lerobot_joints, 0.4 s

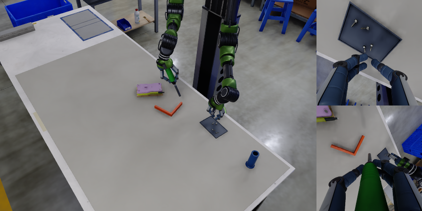R joints -44 29 69 -15 -86 -96, 486 218 1007, -21 37 -90, -75 53 40, 16, tips 0 -17 145, 12 16 146, -12 16 146. L joints 48 7 67 29 -95 65, 346 467 816, -14 3 -99, 39 -92 -9, 8, tips 0 13 145, 12 -12 147, -12 -12 146. Torso joints 797. Base. Camera 1246 1074 1995, -42 -55 -73, -79 61 0
{"right_j1.pos": -44.4, "right_j2.pos": 29.0, "right_j3.pos": 68.6, "right_j4.pos": -15.2, "right_j5.pos": -86.4, "right_j6.pos": -95.7, "right_grip.pos": 13, "right_thumb_x.pos": 0.0, "right_thumb_y.pos": -16.9, "right_thumb_z.pos": 145.3, "right_index_x.pos": 11.5, "right_index_y.pos": 15.7, "right_index_z.pos": 145.9, "right_middle_x.pos": -11.5, "right_middle_y.pos": 16.3, "right_middle_z.pos": 146.1, "left_j1.pos": 48.5, "left_j2.pos": 7.2, "left_j3.pos": 67.5, "left_j4.pos": 29.3, "left_j5.pos": -95.5, "left_j6.pos": 64.5, "left_grip.pos": 6, "left_thumb_x.pos": 0.0, "left_thumb_y.pos": 12.9, "left_thumb_z.pos": 145.3, "left_index_x.pos": 11.5, "left_index_y.pos": -11.7, "left_index_z.pos": 146.8, "left_middle_x.pos": -11.5, "left_middle_y.pos": -11.8, "left_middle_z.pos": 146.3, "t1.pos": 796.8, "forward.pos": 0.0, "left.pos": 0.0, "turn_left.pos": 0.0}

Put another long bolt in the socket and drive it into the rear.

{"right_j1.pos": -44.4, "right_j2.pos": 29.0, "right_j3.pos": 68.8, "right_j4.pos": -15.2, "right_j5.pos": -86.5, "right_j6.pos": -95.7, "right_grip.pos": 1, "right_thumb_x.pos": 0.0, "right_thumb_y.pos": -6.9, "right_thumb_z.pos": 141.4, "right_index_x.pos": 11.5, "right_index_y.pos": 11.1, "right_index_z.pos": 144.5, "right_middle_x.pos": -11.5, "right_middle_y.pos": 6.0, "right_middle_z.pos": 142.5, "left_j1.pos": 51.1, "left_j2.pos": 0.8, "left_j3.pos": 74.7, "left_j4.pos": 37.7, "left_j5.pos": -82.2, "left_j6.pos": 79.2, "left_grip.pos": 6, "left_thumb_x.pos": 0.0, "left_thumb_y.pos": 13.0, "left_thumb_z.pos": 145.3, "left_index_x.pos": 11.5, "left_index_y.pos": -11.8, "left_index_z.pos": 146.8, "left_middle_x.pos": -11.5, "left_middle_y.pos": -11.9, "left_middle_z.pos": 146.2, "t1.pos": 796.8, "forward.pos": 0.0, "left.pos": -0.1, "turn_left.pos": 0.0}
